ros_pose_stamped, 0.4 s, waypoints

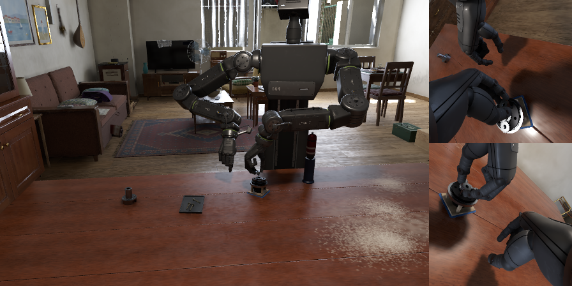R 367 -230 65, 0 0 -100, 100 0 0, 15, tips 12 20 104, 13 59 105, 6 37 62, -8 34 55, -18 33 50. L 413 -122 80, 4 26 -97, 9 96 26, 11, tips 13 -26 104, 20 -49 105, 5 -51 105, -8 -35 49, -18 -34 44. Base. Camera 1532 -79 582, -93 -17 -33, -18 98 -1
right_pose: {position: {x: 0.3672, y: -0.2299, z: 0.0654}, orientation: {x: -0.707, y: -0.708, z: 0.001, w: 0.001}}
right_gripper: {position: 0.0149}
right_thumb: {thumb_x: 0.0125, thumb_y: 0.0204, thumb_z: 0.1043}
right_index: {index_x: 0.0128, index_y: 0.0587, index_z: 0.1052}
right_middle: {middle_x: 0.0056, middle_y: 0.0370, middle_z: 0.0625}
right_ring: {ring_x: -0.0080, ring_y: 0.0336, ring_z: 0.0550}
right_little: {little_x: -0.0181, little_y: 0.0330, little_z: 0.0497}
left_pose: {position: {x: 0.4134, y: -0.1222, z: 0.0804}, orientation: {x: 0.046, y: 0.990, z: 0.131, w: 0.013}}
left_gripper: {position: 0.0112}
left_thumb: {thumb_x: 0.0128, thumb_y: -0.0262, thumb_z: 0.1041}
left_index: {index_x: 0.0203, index_y: -0.0490, index_z: 0.1054}
left_middle: {middle_x: 0.0049, middle_y: -0.0510, middle_z: 0.1053}
left_ring: {ring_x: -0.0083, ring_y: -0.0353, ring_z: 0.0492}
left_little: {little_x: -0.0175, little_y: -0.0343, little_z: 0.0444}
base: {forward: 0.0000, left: 0.0000, turn_left: 0.000}

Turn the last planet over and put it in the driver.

right_gripper: {position: 0.0150}
right_thumb: {thumb_x: 0.0126, thumb_y: 0.0206, thumb_z: 0.1043}
right_index: {index_x: 0.0132, index_y: 0.0585, index_z: 0.1052}
right_middle: {middle_x: 0.0055, middle_y: 0.0362, middle_z: 0.0621}
right_little: {little_x: -0.0180, little_y: 0.0331, little_z: 0.0497}
left_pose: {position: {x: 0.4137, y: -0.1198, z: 0.0802}, orientation: {x: 0.046, y: 0.995, z: 0.093, w: 0.010}}
left_gripper: {position: 0.0000}
left_thumb: {thumb_x: 0.0129, thumb_y: -0.0331, thumb_z: 0.1022}
left_index: {index_x: 0.0187, index_y: -0.0451, index_z: 0.1037}
left_middle: {middle_x: 0.0056, middle_y: -0.0478, middle_z: 0.1042}
left_ring: {ring_x: -0.0083, ring_y: -0.0347, ring_z: 0.0497}
left_little: {little_x: -0.0172, little_y: -0.0335, little_z: 0.0452}
base: {forward: 0.0001, left: -0.0001, turn_left: 0.000}
